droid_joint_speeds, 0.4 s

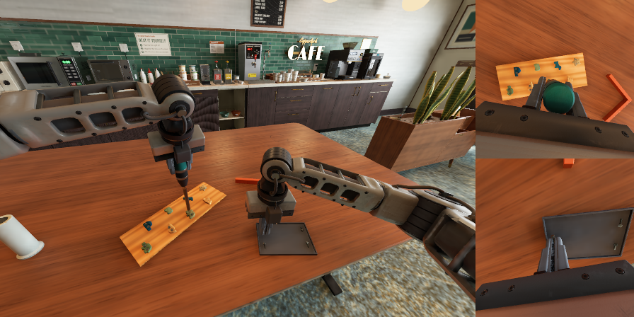R joints 63 40 -66 111 -106 101 69, 403 -141 33, 0 4 -100, -6 -100 -4, 2. L joints 104 19 -92 89 -101 93 -92, 525 70 183, 38 15 -91, 34 -94 -1, 32. Torso joints 293. Base. Head -10 31. Camera 129 -16 430, 85 -15 -51, -18 -98 0

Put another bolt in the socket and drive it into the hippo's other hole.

[0.04, -0.29, 0.11, -0.58, 0.21, -0.48, -1.67, 0.95, 0.00, 0.00, 0.00, 0.00, 0.00, 0.00, 0.00, 0.80, 0.000, 0.000, 0.000, 0.000, 0.00, 0.00]
